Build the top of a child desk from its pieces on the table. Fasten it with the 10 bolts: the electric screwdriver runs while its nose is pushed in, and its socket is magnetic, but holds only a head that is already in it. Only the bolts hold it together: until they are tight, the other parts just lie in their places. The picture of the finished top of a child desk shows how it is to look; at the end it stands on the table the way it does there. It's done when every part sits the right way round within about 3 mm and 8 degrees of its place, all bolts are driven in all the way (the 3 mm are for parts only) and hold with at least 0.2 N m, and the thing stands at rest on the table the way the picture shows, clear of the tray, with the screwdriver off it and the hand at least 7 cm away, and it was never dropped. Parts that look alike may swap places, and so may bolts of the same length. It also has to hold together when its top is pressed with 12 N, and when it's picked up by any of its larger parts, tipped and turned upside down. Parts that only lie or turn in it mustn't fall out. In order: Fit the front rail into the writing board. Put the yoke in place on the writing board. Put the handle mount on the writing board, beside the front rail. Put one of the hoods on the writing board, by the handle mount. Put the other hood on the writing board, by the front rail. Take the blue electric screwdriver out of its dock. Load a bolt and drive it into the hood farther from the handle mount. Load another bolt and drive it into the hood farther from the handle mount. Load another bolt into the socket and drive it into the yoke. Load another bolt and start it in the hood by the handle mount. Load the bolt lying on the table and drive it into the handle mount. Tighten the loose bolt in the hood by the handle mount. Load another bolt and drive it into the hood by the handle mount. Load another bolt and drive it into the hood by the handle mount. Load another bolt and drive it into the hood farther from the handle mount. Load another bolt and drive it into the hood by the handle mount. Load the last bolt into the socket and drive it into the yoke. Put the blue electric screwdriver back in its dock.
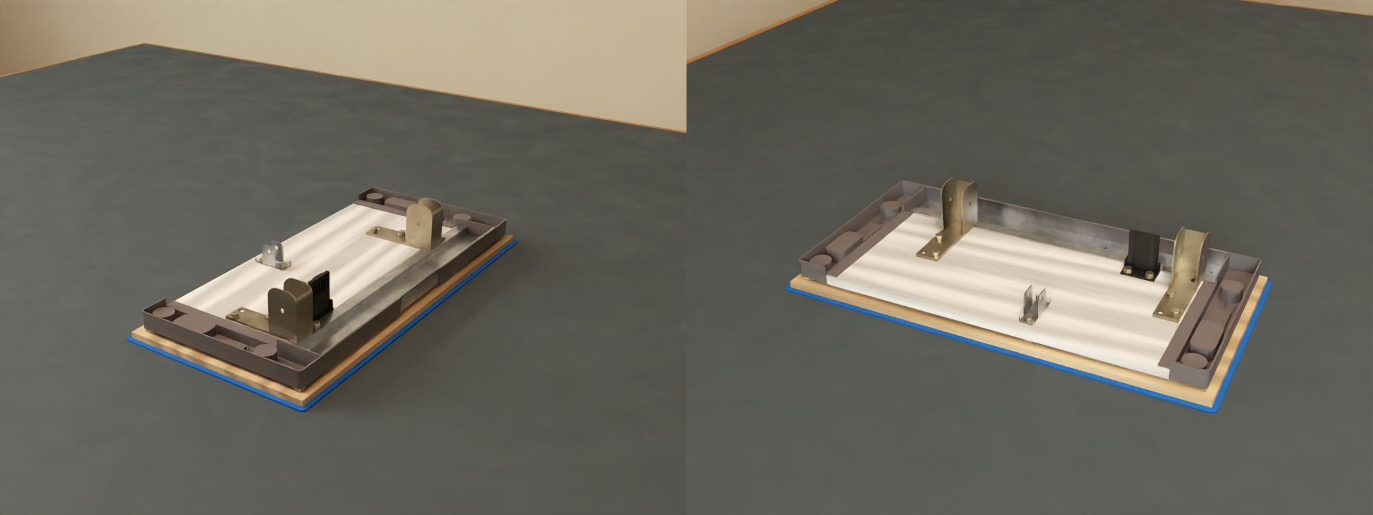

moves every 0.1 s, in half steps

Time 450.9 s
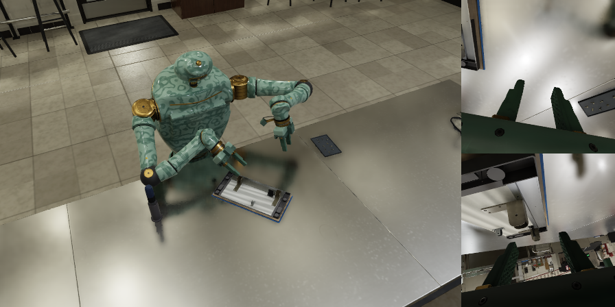C543 R506782516573557462546500589060e406769497 L558767537522597489547499588040e580733602

B500545500
B499550500
B499555500
B500557501
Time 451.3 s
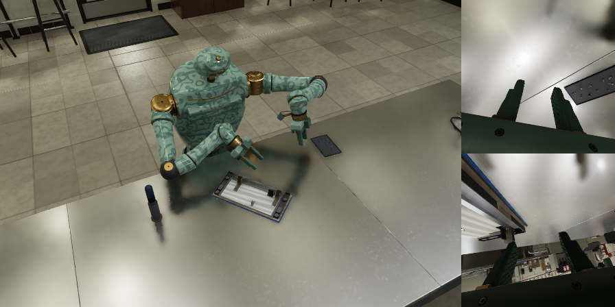C543 R527782526573557462546500589060e426769506 L578767547522597489547499588040e599733612

B500560500
B500558500
B500555500
B499551501
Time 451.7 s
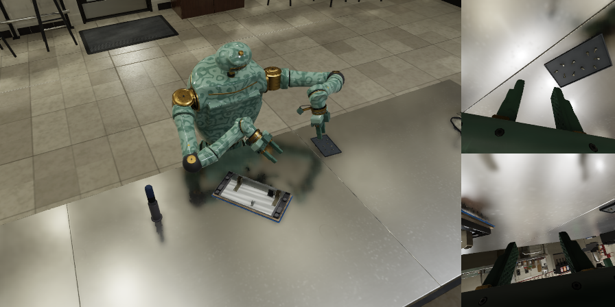C543 R550782536573557462546500589060e449769516 L601767557522597489547499588040e622733622

B499544501
B500536500
B500528500
B500518500
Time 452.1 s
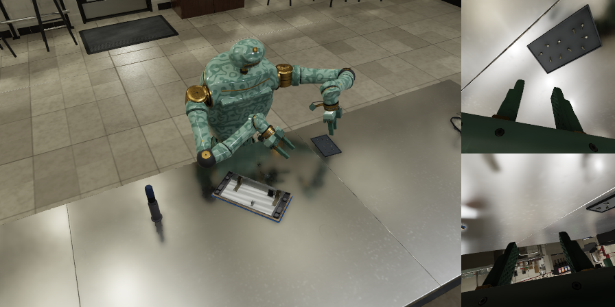C543 R562782542573557462546500589060e464769523 L614768563522597489547500588040e637733629

B500508500
hold
hold
hold
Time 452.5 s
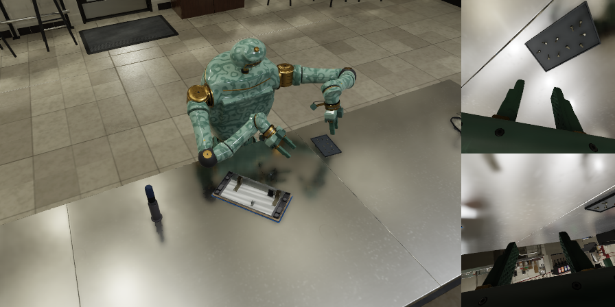C543 R564782543573557462546500589060e466769524 L615767564522597489547499588040e639733630

hold
hold
hold
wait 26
R496498498
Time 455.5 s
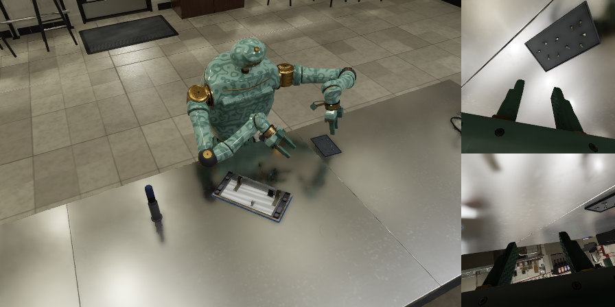C543 R564782543573557462546500589060e466769524 L615767564522597489547499588040e639733630

R487496494500504504500
R473490488502510510500
R452484476504520515500
R433480463506528520500
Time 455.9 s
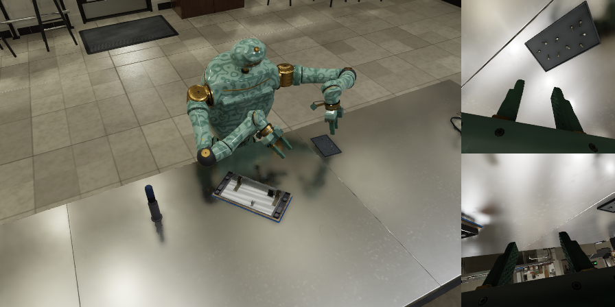C543 R556779539564564457555502584060e465766523 L615767564522597489547499588040e639733630

R418474454506534525500
R406474451507540527500
R401470453508546526500
R401470453507550523500
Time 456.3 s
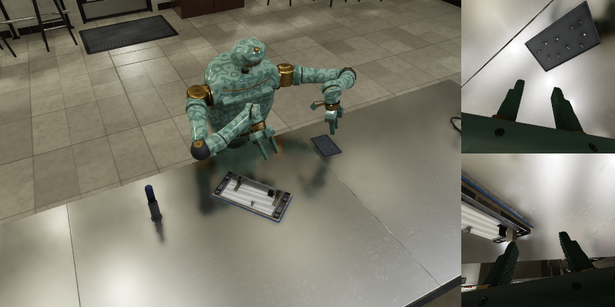C543 R536774528537575445576509564060e460751517 L615767564522597489547499588040e639733630

R400470450505552522500
R398470450507554519500
R401468453507556514500
R402466454506558511500
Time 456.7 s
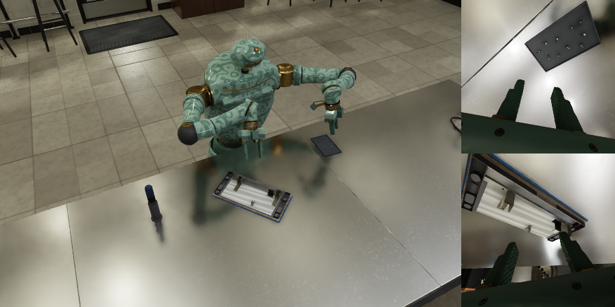C543 R514767518504580441594517530060e449727516 L615767564522597489547499588040e639733630

R404466455505558509500
R402466454504560506500e444438521
R400466455503560503500
R402466456500562500500
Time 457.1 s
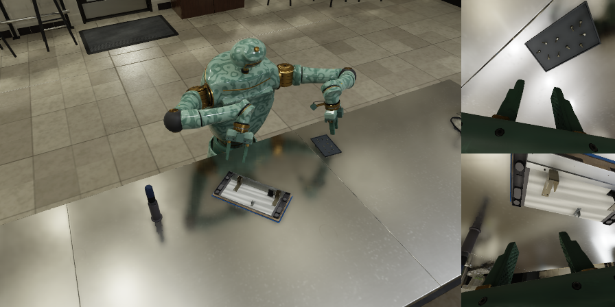C543 R496761509480582446598519494060e436713520 L615767564522597489547499588040e639733630

R405466457499564497500e445446534
R407466458500562496500
R411468460500562491500
R412466461499562488500
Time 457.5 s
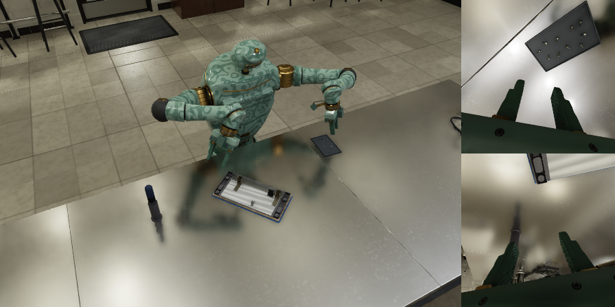C543 R474754498461584462582514445060e424705527 L615767564522597489547500588040e639733630

R411468460497562488500
R409468459498562486500
R411470460497560483500
R413468459496560480500
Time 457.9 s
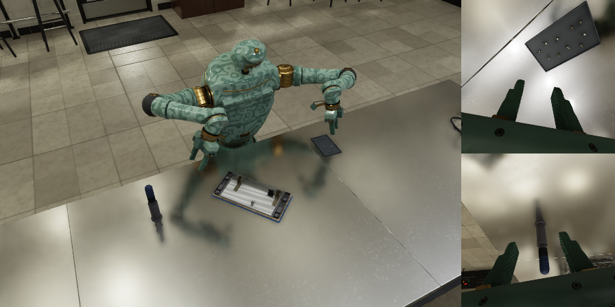C543 R457748490457588478555506417060e414703534 L615767564522597489547500588040e639733630

R414468457496560479500
R414468457495560476500e469512515
R419468457494558473500
R419468457493556473500
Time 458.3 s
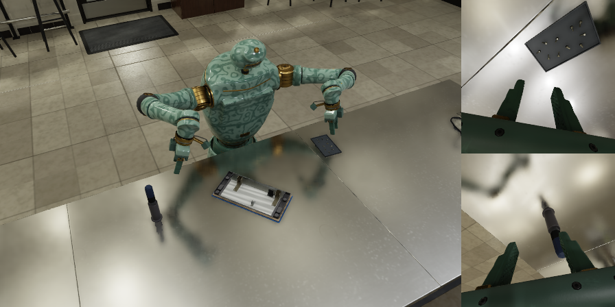C543 R437740480470595493509496400060e408705537 L615767564522597489547499588040e639733630

R419468455492556470500
R421470456492554468500
R425476457493550471500
R432486461494544473500
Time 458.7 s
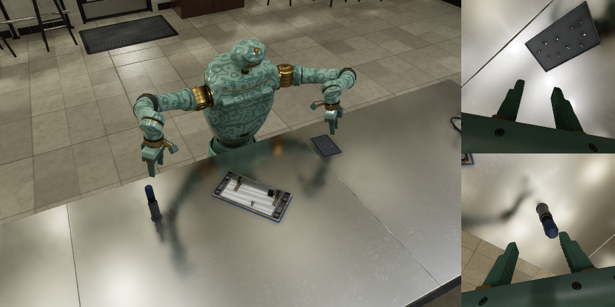C543 R420734470492600497469495405060e407706538 L615767564522597489547499588040e639733630

R447504472498534479500
R464524484499522487500
R482536492502512495500
R494540499504504500500
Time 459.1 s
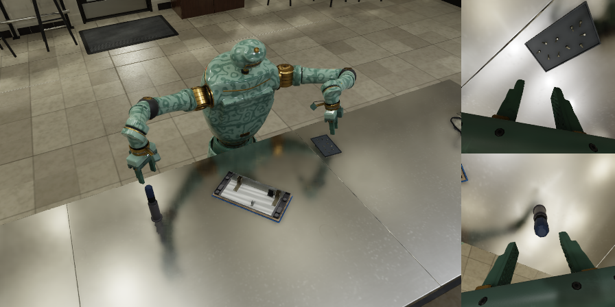C543 R414740467500600499456499410060e407709536 L615767564522597489547499588040e639733630

R497532501
R499522502
R499510502500500500500
hold
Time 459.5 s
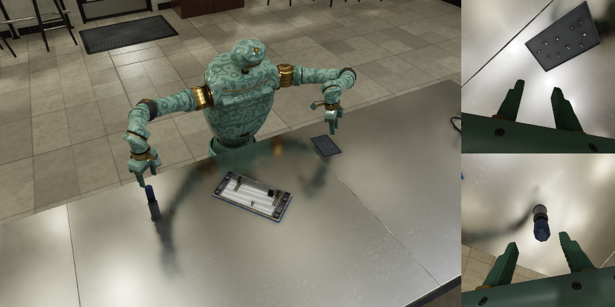C543 R414745467500600500456500410060e405712536 L615767564522597489547499588040e639733630

hold
hold
hold
hold
hold
hold
R499498502
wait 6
R497504501
R496512500
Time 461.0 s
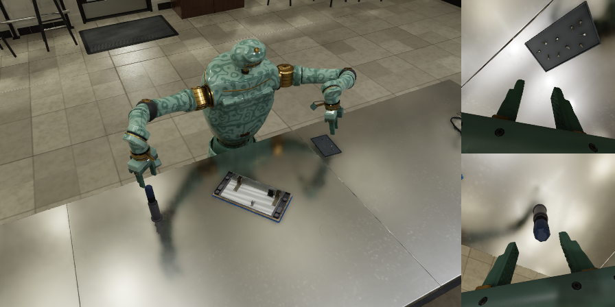C543 R413745467500600500456500410060e405712536 L615767564522597489547499588040e639733630

R494526499500502500497
R492542499500502500507
R492556499500502500490
R494564499500502500493
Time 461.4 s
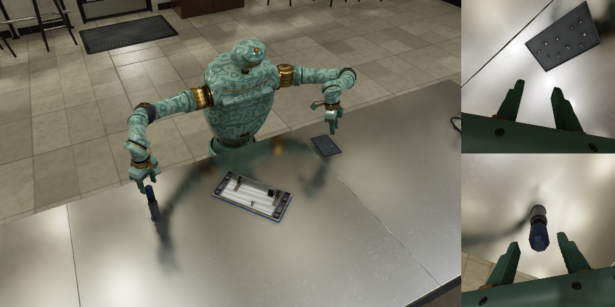C543 R412756467499600501454500411048e402716536 L615767564522597489547499588040e639733630

R498566499500500500490
R502562501
R502552501500500500496
R499540502
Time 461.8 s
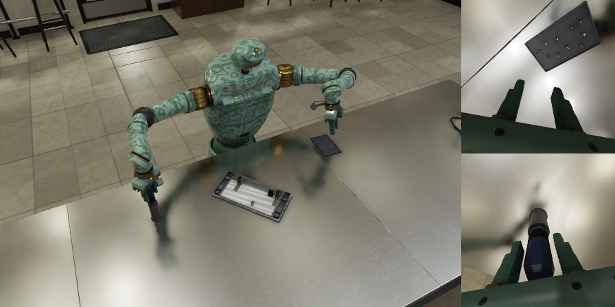C543 R412769466499600501454500411044e400722537 L615767564522597489547499588040e639733630

R499526502
R499514502
hold
R500500500
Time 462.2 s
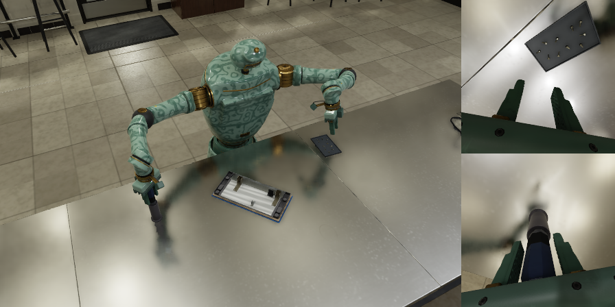C543 R412772466499600501454500411044e399724537 L615767564522597489547499588040e639733630

R500500500498500499460
R499500502500500500460
R499498502500500500468
hold
hold
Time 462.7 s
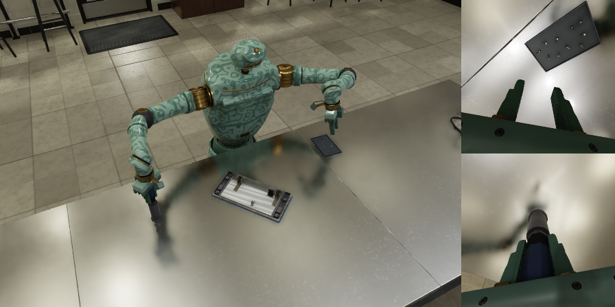C543 R412772466499600500454500411029e399724538 L615767564522597489547499588040e639733630

hold
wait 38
L499498502500500500509
R499494502
R498486504 L499500502500500500527
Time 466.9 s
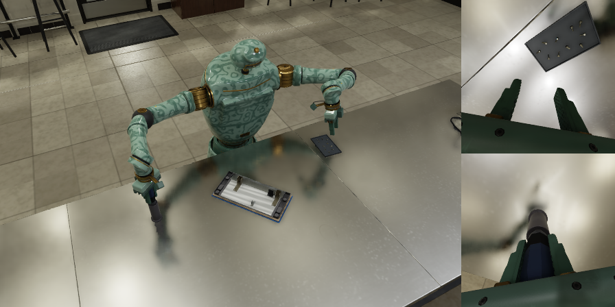C543 R412771466499600500454500411029e399724538 L615767564522597489547499588065e639733630

R498474504
R499460502e507478499 L501498503500500500526
R500442500
R502430501 L499498502500500500509
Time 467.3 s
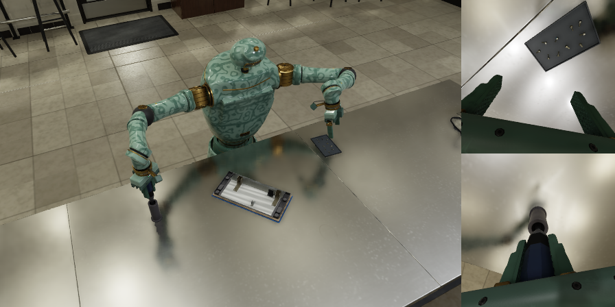C543 R411762467499600500454500411029e400720537 L615767564522597489547499588110e639732630

R502422501
R506418501501500498500 L500500500
R518424508498500495500
R535440516495500491500
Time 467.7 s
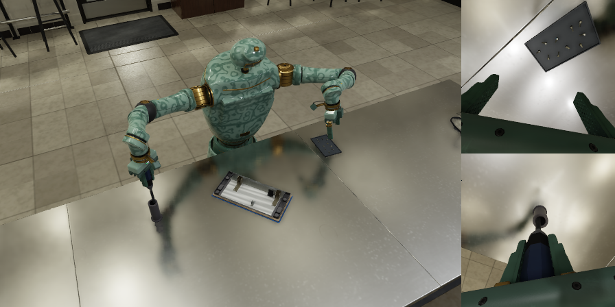C543 R413747467501600500454500411029e404713536 L615768564522597489547499588110e639732630

R556458527494500484500
R568474535492500479500
R576482541491500476500
R583486544494500475500e472530518
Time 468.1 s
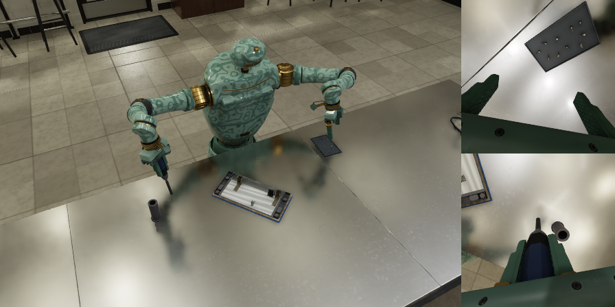C543 R430740475516598492454501411029e398714541 L615767564522597489547499588110e639732630

R587488550496500474500
R587490550498500475500
R587486550498500475500
R585488549500498476500
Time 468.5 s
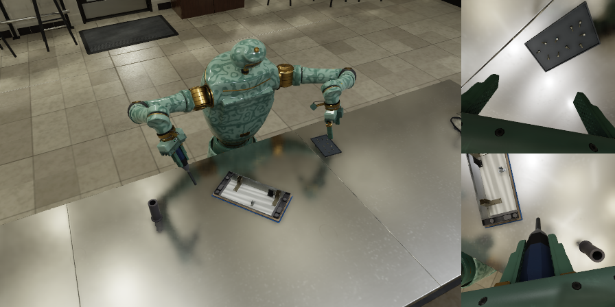C543 R449738485533594490455507411029e394719544 L615767564522597489547499588110e639733630

R587488546504498477500
R591486546505498478500
R590486549505496480500
R583488549506496481500
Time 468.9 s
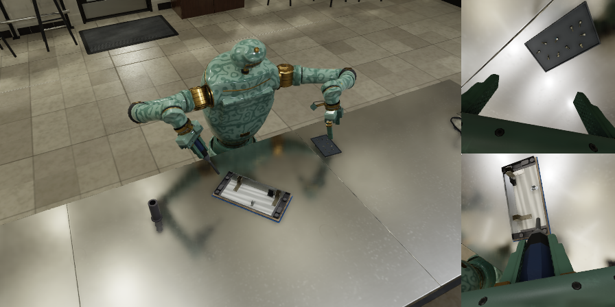C543 R468736495547588494458516411029e394719544 L615768564522597489547499588110e639733630

R574488544507498484500
R564490538506498487500
R549492528504498491500
R530492516503498493500
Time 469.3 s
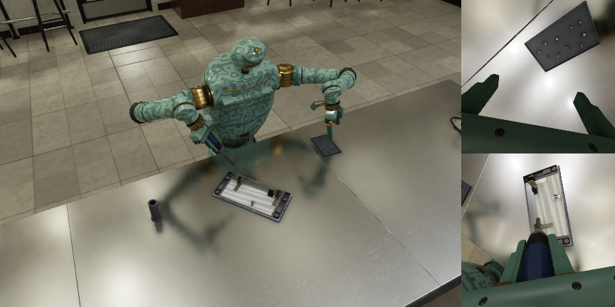C543 R480734502554584498461522411029e396718542 L615768564522597489547499588110e639733630

R514494508
hold
hold
hold
R500498500
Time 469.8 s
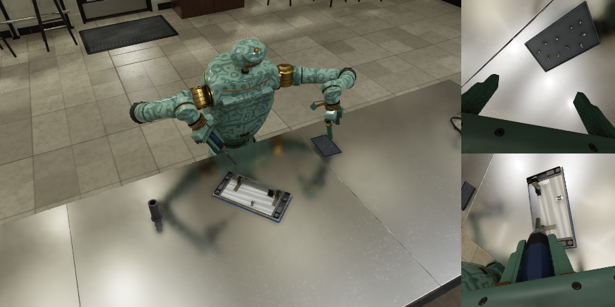C543 R481734502555584498461523411029e397718541 L615767564522597489547499588110e639733630

hold
L496498500500506500500
L488500497502518501500
L478500495506530501500e497496488
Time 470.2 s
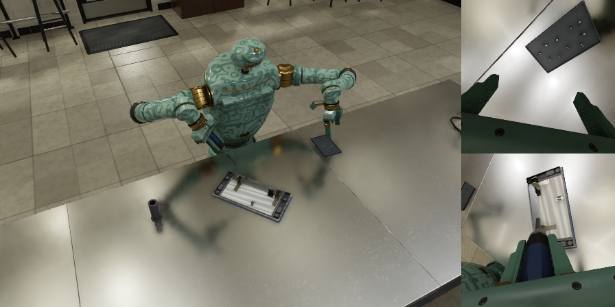C543 R482734502555584498461523411029e397718541 L613768563521597489555498584110e639733629

L468500492511542500500
L461500489511554500500e494490475
L455502488513564501500
L450500489514574502500e492490470
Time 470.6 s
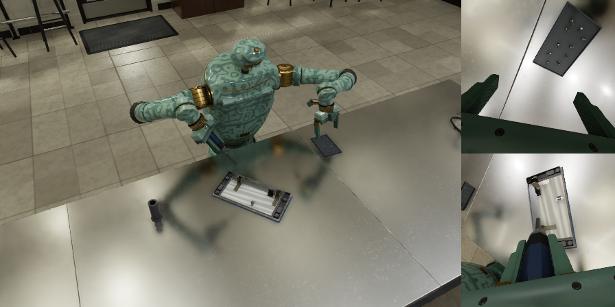C543 R482734502555584498461523411029e397718541 L604768561516598490585492552110e638732624

L443500490514582502500e490486469
L440500493514586502500e487486466
L439502494514588502500e488488464
L441500495512588503500e485488465
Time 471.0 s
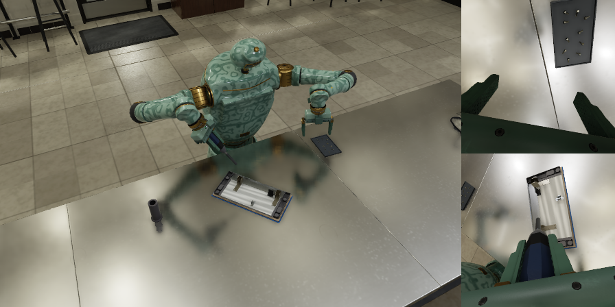C543 R482734502554584498461523411029e397718541 L591769559508599493599491488110e635729616

L443500496512588503500e484488467
R498496504 L445498501509584504500e483488468
L448500503507578503500e485488471
L455502502507570503500e486488474
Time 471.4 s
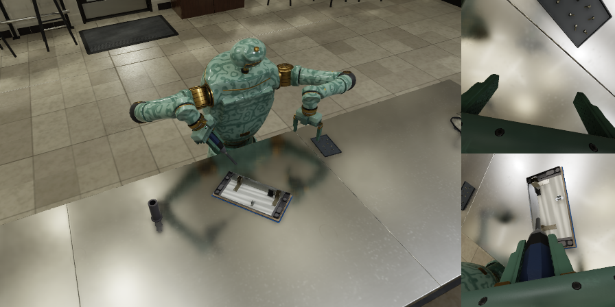C543 R481734502555584498461523411029e397718541 L580769559502600497573496432110e632726609

L461500504507560503500e487490476
L467498505505550502500e489492482
L476498505503540503500
L483500503501526503500e495496491
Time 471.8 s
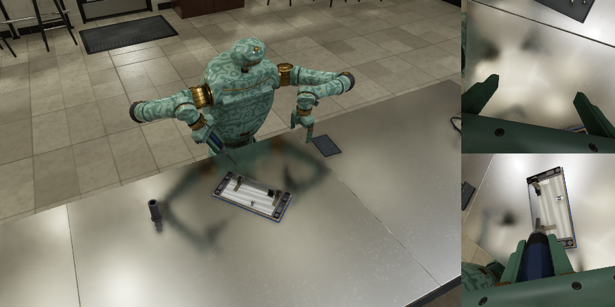C543 R481734502555584498461523411029e397717541 L573769560500600500545500411110e629724605

L492500503500512500500
L497498501500504500500
hold
hold
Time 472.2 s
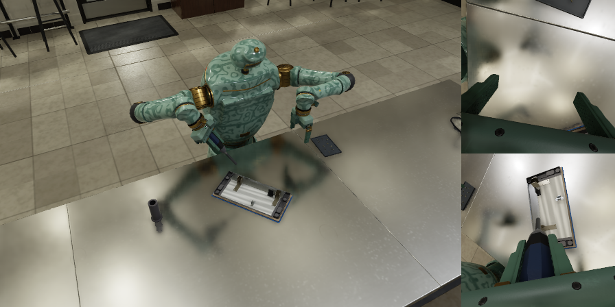C543 R481734502555584498461523411029e397718541 L572769560500600500541500409110e629724604

hold
hold
hold
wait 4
B500505500
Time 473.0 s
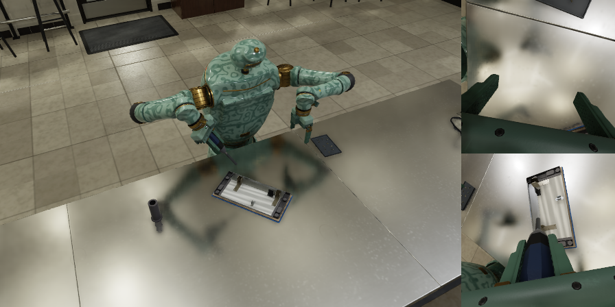C543 R481734502555584498461523411029e397718541 L572769559499600500542500409110e629724604

B500515500
B500528500
B500541500
B500550500
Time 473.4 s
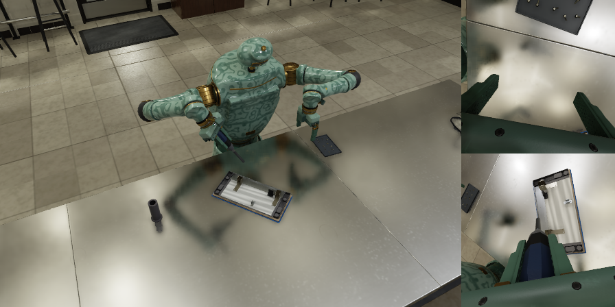C543 R489734506555584498461524411029e408718546 L580769563500600500542500409110e639724609

B500556500
B500560500
B499560500
B499557500
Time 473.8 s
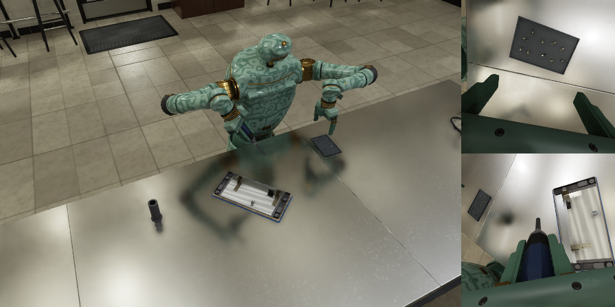C543 R515734518555584498461523411029e431718556 L606769575499600500542500409110e662724620

B500551500
B500541500
B500529500
R496498500501500498500 B500515500
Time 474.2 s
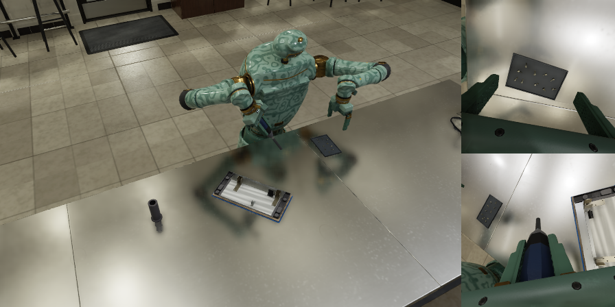C543 R532734525554584498461523411029e447718564 L623769583499600500542500409110e679724627

hold
hold
hold
hold
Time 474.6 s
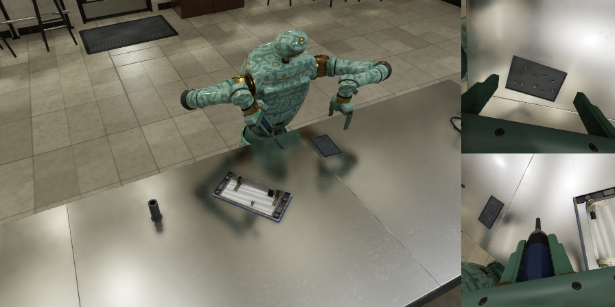C543 R533734525555584499461524411029e448718564 L624769583499600500542500409110e680724628

hold
hold
hold
hold
hold
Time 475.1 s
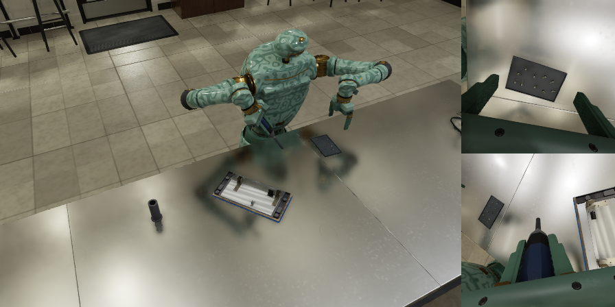C543 R533734525555584499461524411029e448718564 L624769583499600500542500409110e680724628

hold
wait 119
L500500500498498499500
L498502495497494501500
L498504490495490502500
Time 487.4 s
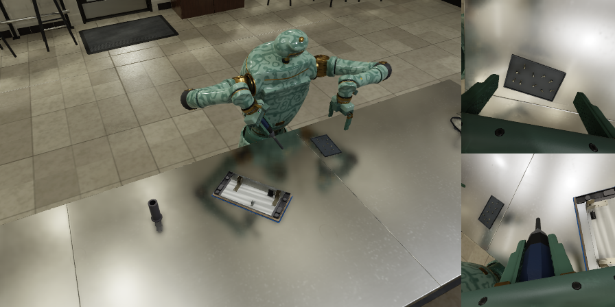C543 R533734526555584499461524411029e448718564 L623769582499600499544499410110e680724627

L497504483492488503500e499496502
L496506479489484504500
L494508473486480502500e500496500
L496512465482476505500e500496500
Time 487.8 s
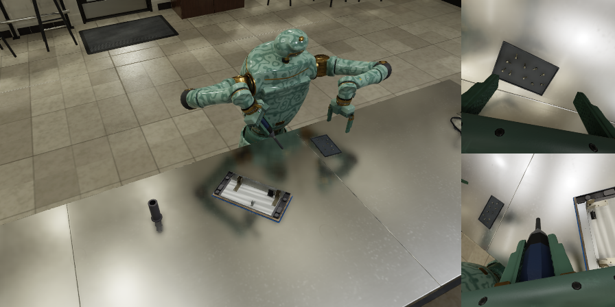C543 R533734526555584499461524411029e448718564 L622771576498599490556493418110e680723627

L495508458480474506500e501496503
L495506452476474509500e501496503
L495506447473474512500e501496503
L494504440468472512500e503498503
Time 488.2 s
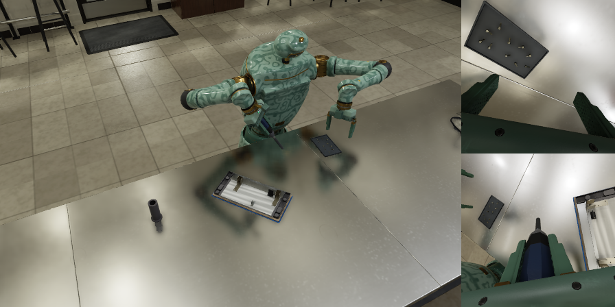C543 R533734526555584498461524411029e448718564 L622773566495596474570485431110e680723627

L494498436465474515500e501496503
L490492434463478519500e502498505
L489488432461482520500e502498505
L486482434459486523500e502496505
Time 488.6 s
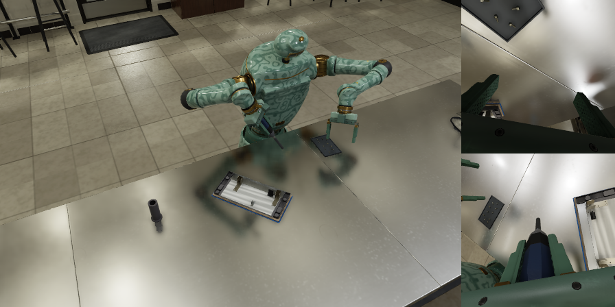C543 R533734526555584499461524411029e448718564 L619772550490583445585478451110e679721628

L480478436458492525500e502498505
L473470442458500525500e502498505
L461462454458510525500e502496505
L452460465459520523500e503500503
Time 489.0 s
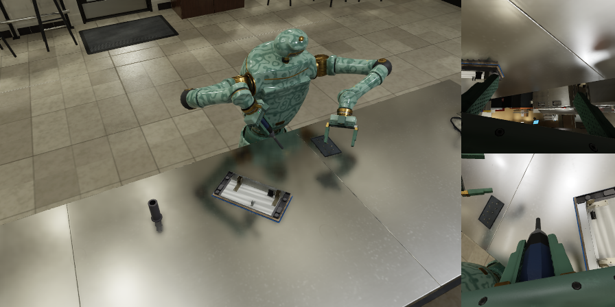C543 R533734526555584499461524411029e448718565 L613765537474560424587481455110e679721628

L441456480459532519500e503500503
L428452498459544514500e503502503
L417446520458556505500e503504503
L409446540454564495500e502506501
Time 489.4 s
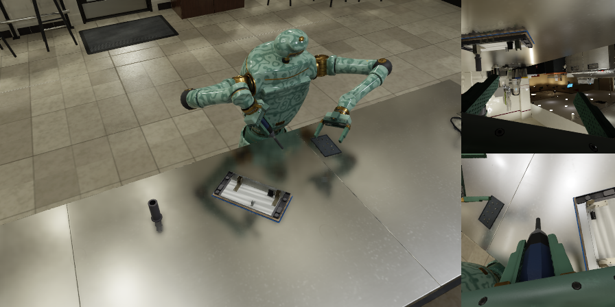C543 R533734526555584499461524411029e448718564 L596755538444534425569469435110e679720628

L406450558448572488500
L409460575445576480500
L420470591442578474500e500512496
L429482604437578469500
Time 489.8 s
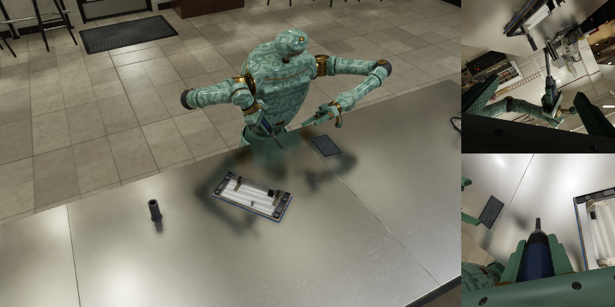C543 R533734526555584499461524411029e448718564 L578747556413521456519432430110e679721627

L447502608436578467500
L466520605437576465500e499514493
L486536599438574461500e499516493
L504548589442570459500e499514493
